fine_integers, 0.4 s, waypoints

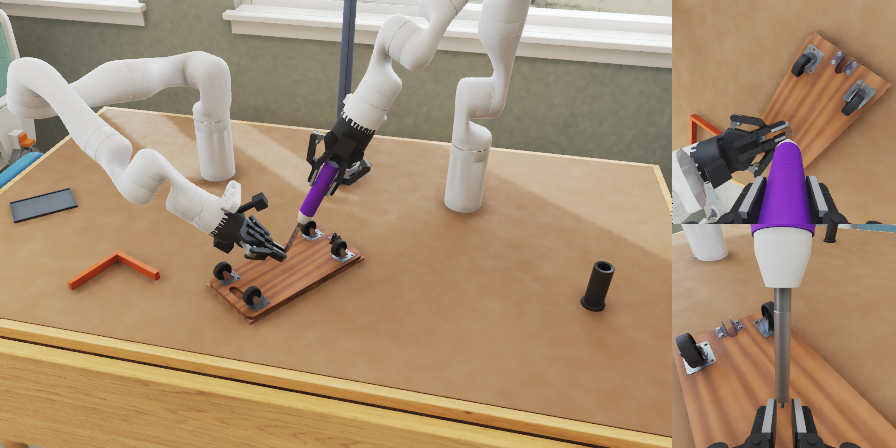R 435 -49 62, -26 72 -64, 94 34 0, 12. L 398 50 228, 17 -45 -87, 3 89 -45, 35. Camera 1430 303 868, -80 -18 -57, -22 98 0
43519,-4880,6214,-13477,-19279,-6345,1199,39780,4964,22767,-116,28800,-6950,3511

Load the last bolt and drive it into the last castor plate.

48037,-18500,10446,-13471,-19266,-6363,1200,44152,-6016,26102,-118,30356,-3344,2531
